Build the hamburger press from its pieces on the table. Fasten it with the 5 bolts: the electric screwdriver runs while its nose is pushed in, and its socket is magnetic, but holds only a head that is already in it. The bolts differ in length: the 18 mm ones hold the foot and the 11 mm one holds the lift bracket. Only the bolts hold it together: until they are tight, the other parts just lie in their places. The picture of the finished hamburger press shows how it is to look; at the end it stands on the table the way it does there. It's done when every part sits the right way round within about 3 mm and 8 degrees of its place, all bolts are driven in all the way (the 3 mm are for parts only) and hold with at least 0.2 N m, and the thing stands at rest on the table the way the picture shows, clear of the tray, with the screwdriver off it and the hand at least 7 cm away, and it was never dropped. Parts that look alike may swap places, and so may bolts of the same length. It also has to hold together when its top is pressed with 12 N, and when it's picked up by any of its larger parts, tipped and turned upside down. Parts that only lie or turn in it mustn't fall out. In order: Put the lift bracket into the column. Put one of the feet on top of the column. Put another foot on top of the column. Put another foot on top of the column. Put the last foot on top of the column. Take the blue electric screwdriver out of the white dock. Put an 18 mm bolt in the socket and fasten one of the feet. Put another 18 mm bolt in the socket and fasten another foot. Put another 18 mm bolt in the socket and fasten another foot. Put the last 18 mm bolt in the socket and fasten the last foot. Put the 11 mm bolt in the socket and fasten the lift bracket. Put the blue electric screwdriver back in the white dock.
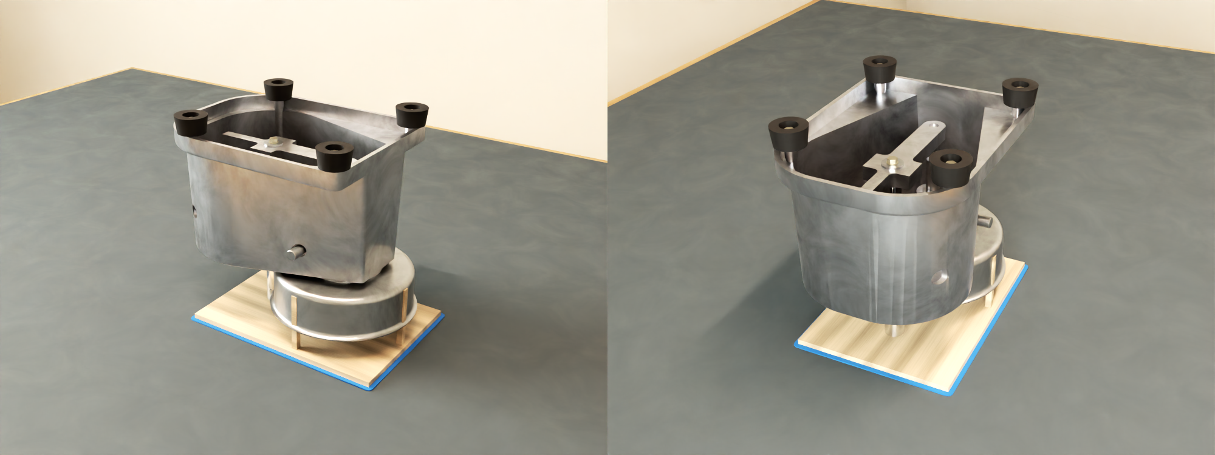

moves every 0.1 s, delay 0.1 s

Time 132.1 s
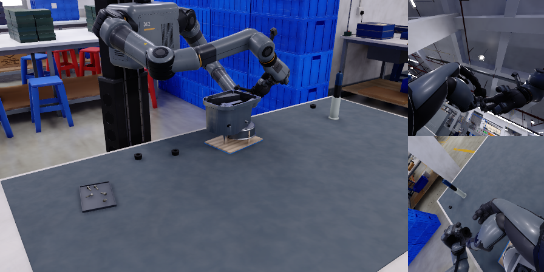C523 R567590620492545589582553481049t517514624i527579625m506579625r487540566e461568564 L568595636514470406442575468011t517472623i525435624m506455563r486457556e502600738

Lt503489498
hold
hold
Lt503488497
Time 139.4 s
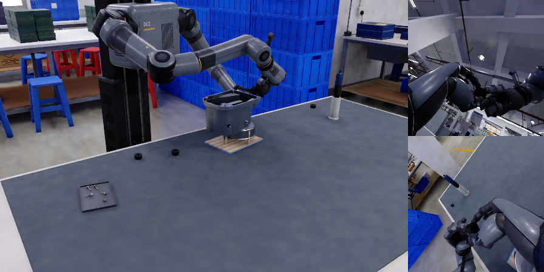C523 R567595629493543590582554481011t516526623i525564625m506544567r487541560e461572566 L568595636514470406442575468011t517472623i525435624m506455563r486457556e502600738

Rm500500497r500501498 Lt500501500i500499500
Rm500501498r500501498 L500500501t500502500i500499500
L500500501t500502500i500499500
Rr500501499 Lt500502500i500498500
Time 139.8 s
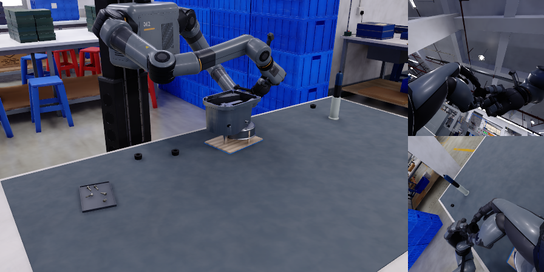C523 R567595629493543590582554481012t516526623i525564625m506545564r487542557e461572566 L568595636514470405442575468014t516474623i525433624m506455563r486457556e502600738

Lt501507500i501494500m500501502r500501502
Lt501510500i501491500m500501506r500501505
Lm500502507r500502506
Lm500501507r500502506
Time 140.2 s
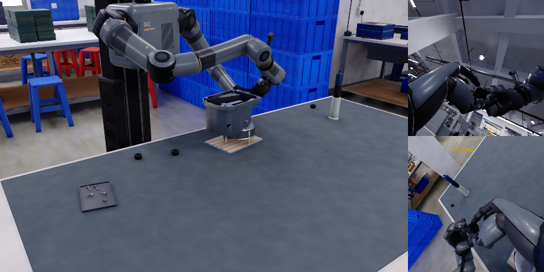C523 R567595629493543590582554481012t516526623i525564625m506545563r486543556e461572566 L568595636514470405442575468024t517482623i526426624m506456567r487459560e502600738

Li500498500m500500506r500501505
Lr500500504
hold
Lm500500501
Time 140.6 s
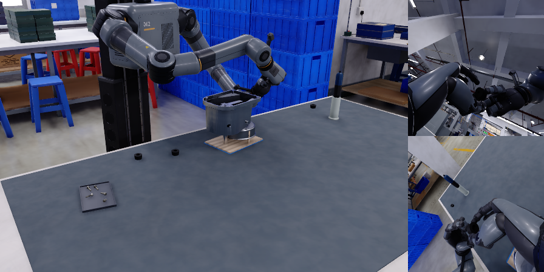C523 R567595629493543590582554481012t516526623i525564625m506545563r486543556e461572566 L568595636514470405442575468029t517485623i526423624m506456574r487460566e502600738

hold
hold
hold
hold
Rt503513497
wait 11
Rt504513497
hold
hold
Rt503513497
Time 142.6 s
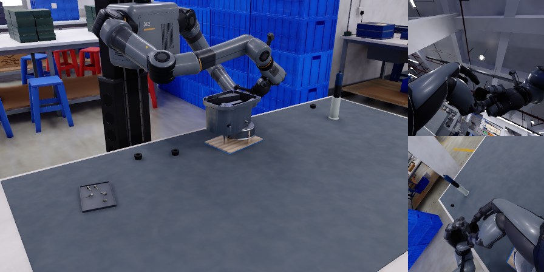C523 R567595629493543590582554481012t517526623i525564625m506545563r486543556e461572566 L568595636514470405442575468029t517485623i526423624m506456575r487460567e502600738

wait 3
Rt502513497
Li500499500
R500497493 L499502507
R501492483499500500500 L497505517
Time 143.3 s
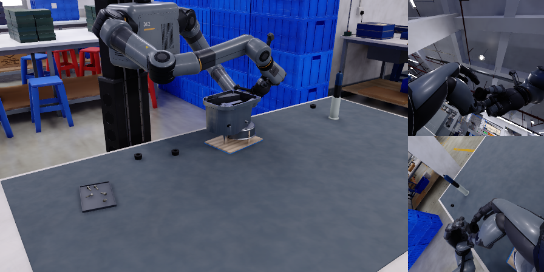C523 R567594628493543590582554481012t516526623i525564625m506545563r486543556e461572566 L568595637514470405442575468029t517485623i526423624m506456575r487460567e502600739

R498487473495500499500 L499508527503499502500
R492484467489498498500t503513497 L503509534507498505500
R486484466484497498500 L507509536510497508500
R482485468482498499500 L511508532513496509500
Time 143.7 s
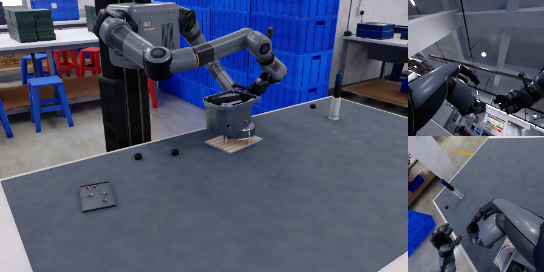C523 R564589615493556582584548474012t516526623i525564625m506545563r486543556e458566559 L569599651518481404438574474029t517485623i526423624m506456575r487460567e497593749

R479487468482498498500e485480477 L516507528515496510500e494472526
R475490468482497498500 L519507526515496510500
R472491468482497499500 L521508527515496511500
R470492469482498499500 L523508529515496511500
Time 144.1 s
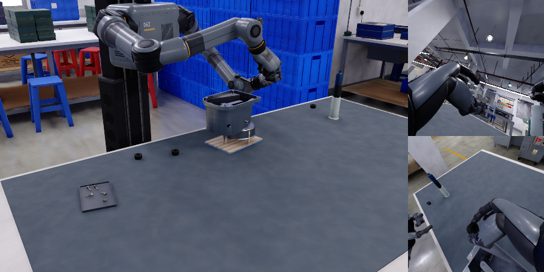C523 R553584600492577563586537465012t516526623i525564625m506545563r486543556e450559549 L578604662525507403428568486029t517485623i526423624m506456575r487460567e494580760

R469494471482497498500 L526508529515496510500
R469497473483497498500 L529509529514496510500e505475509
R470501474483497499500 L532509528515496510500
R470504475482497499500 L532509527515495510500
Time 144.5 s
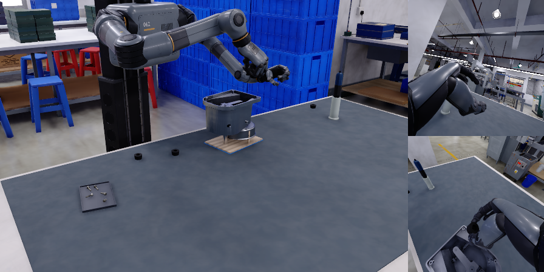C523 R539583587493591540588524460012t516526623i525564625m506545563r486543556e438554542 L591609675527532409418557496029t517485623i526423624m506456575r487460567e496569764

R471506477482498499500 L532509526515495511500
R472508479482498499500 L533510527515496511500
R475513483482497499500 L534511526515496510500e516485497
R479517486482497499500 L534513524516496510500
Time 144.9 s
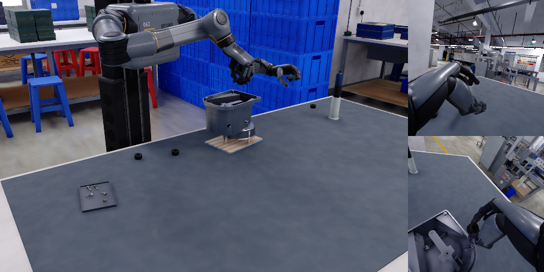C523 R527587578495599513590510458012t516526623i525564625m506545563r486543556e427552538 L606615686525556421410544502029t517485623i526423624m506456575r487460567e502562764

R483521489484498499500 L533514523516496511500
R487527492486498499500 L533514523515496511500e514507491
R492527496490499499500e495507500 L532515522515496510500
R497522498 L531516521516496510500
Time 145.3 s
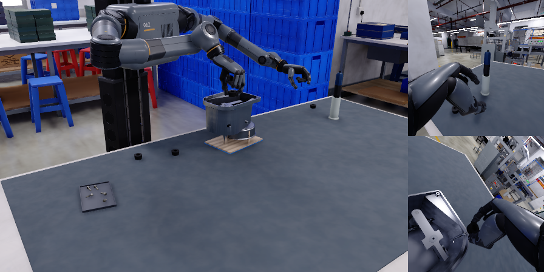C523 R521597574496600493591501459012t516526623i525564625m506545563r486543556e423554537 L619622695519573435405529505029t517485623i526423624m506456575r487460567e508561761

R500513500499500500500 L529517519516496511500
R500507500 L526519517515496511500
L524518514515496510500
L521519512516496510500
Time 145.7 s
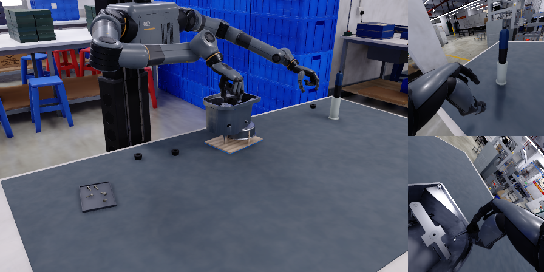C523 R521602574496600491591500459012t516526623i525564625m506545563r486543556e422556538 L632632704507590457401510505029t517485623i526423624m506456575r487460567e520565751

Ri499487496 L518521510515496509500
L515525508514496509500
L510525505511497507500
Rt504513497 L505522502506499503500
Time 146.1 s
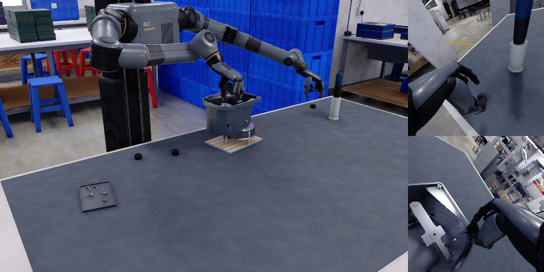C523 R521602574496600491591500459012t516526623i525564625m506545563r486543556e422556538 L639643708495597475400495500029t517485623i526423624m506456575r487460567e529571739

L501516501
hold
hold
Rt502513497
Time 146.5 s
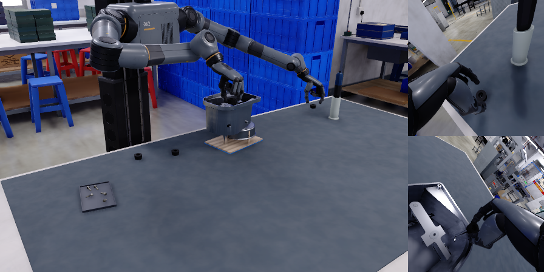C523 R521601574496600491591500459012t517526623i525564625m506545563r486543556e422556538 L639647708495597477400495500029t517485623i526423624m506456575r487460567e529573737

R500500500 L500500500
hold
hold
hold
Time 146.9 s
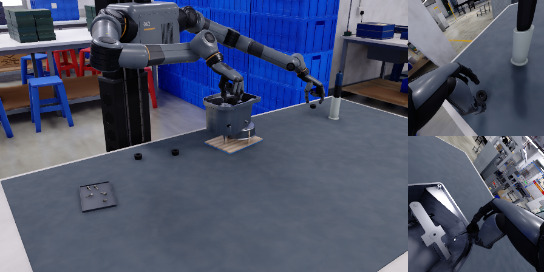C523 R521601574496600491591500459012t516526623i525564625m506545563r486543556e423556538 L639647708495597477400495500029t517485623i526423624m506456575r487460567e529573737

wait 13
R500502500500500499500
R500505499500500498500
R500506499
R500504500
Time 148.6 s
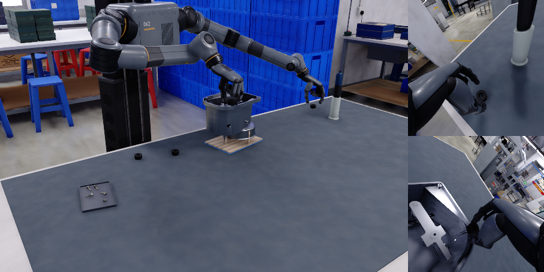C523 R521603573498600491591498459012t516526623i525564625m506545563r486543556e422557538 L639647708495597477400495500029t517485623i526423624m506456575r487460567e529573737

R500502500
hold
hold
hold
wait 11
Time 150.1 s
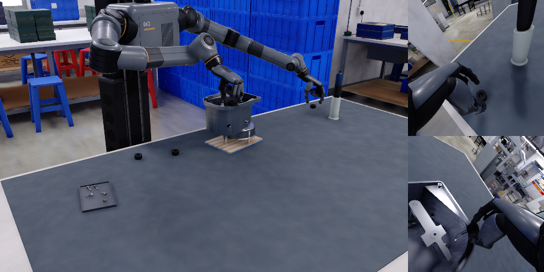C523 R521604573498600491591498459013t516525623i525565625m506545563r486543556e422558538 L639647708495597477400495500029t517485623i526423624m506456575r487460567e529573737

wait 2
Rt502511498i499489497
Rt501505499i500495499
R500500500t500499500i500501500
Rt500499500i500501500
R500500500t500498500i500502500
Rt500498500i500502500
Rt500496500i500505500m500500501
Rt501492500i501509500m500499505r500499505
Rt501494500i501508500m500498507r500497506
Rm500499507r500498507
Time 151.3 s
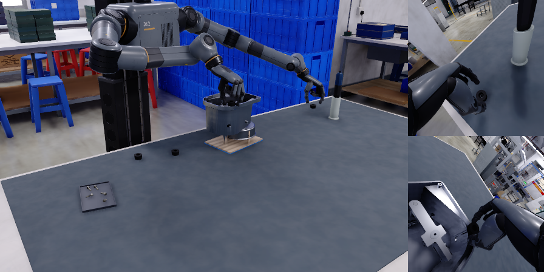C523 R521604573498600491591498459023t516519623i526573625m506544567r487542559e422558538 L639647708495597477400495500029t517485623i526423624m506456575r487460567e529573737

Rm500500506r500499505
Rr500500504
Rm500501503
Rr500500502
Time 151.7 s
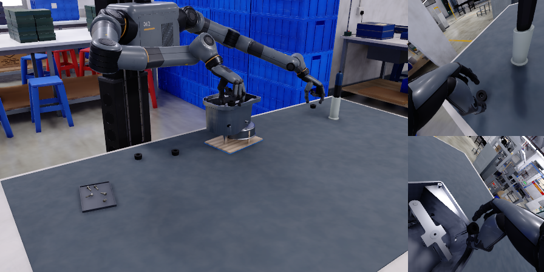C523 R521604573498600491591498459027t517517623i526576625m506544574r487540566e422558538 L639647708495597477400495500029t517485623i526423624m506456575r487460567e529573737

Rm500500501
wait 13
L500504500501500500500
L500510500
L499512499
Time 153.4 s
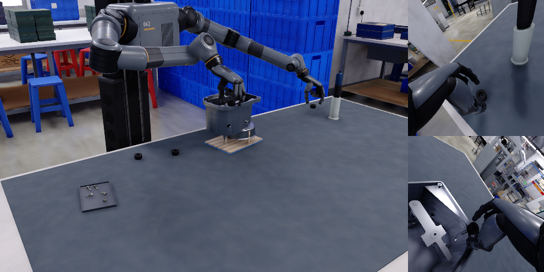C523 R521604573498600491591498459027t517517623i526576625m506544575r487540567e422558538 L639649708495597478400495500029t517485623i526423624m506456575r487460567e530574736

L499511499
L500506500
hold
hold
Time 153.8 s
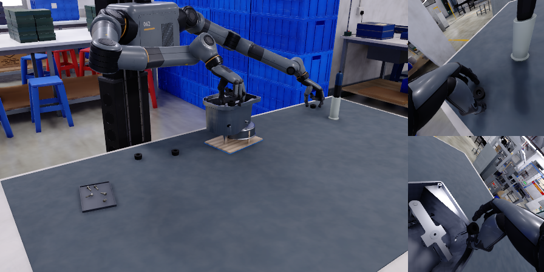C523 R521604573498600491591498459027t517517623i526576625m506544575r487540567e422558538 L639652708495597478400495500029t517485623i526423624m506456575r487460567e530575734

Lt500498500i500501500
Lt499493500i499507500
Lt500488500i499511500
Lt500489500i499511500
Lt500490500i499511500
Lt500499500i500503500
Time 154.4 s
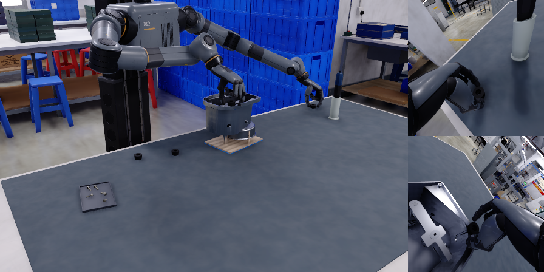C523 R521604573498600491591498459027t517517623i526576625m506544575r487540567e422558538 L639652708495597478400495500014t517475624i525432625m506456575r487460567e530575734

Lt501497499i500504499m500500499r500500499
Lt501492497i499508497m500500497r500500497
Lt501488497i499510497
Li499509497m500500497r500500497
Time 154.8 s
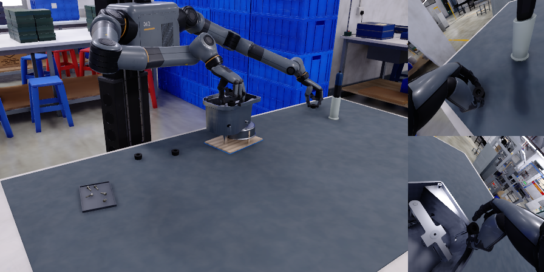C523 R521604573498600491591498459027t517517623i526576625m506544575r487540567e422558538 L639652708495597478400495500012t516474623i525435625m506456573r487460565e530575734

Lt502487497i499512496m500500497r500500497
Lt503488497m500500497r500500497
Lm500500497r500500497
Lm500500497r500500497
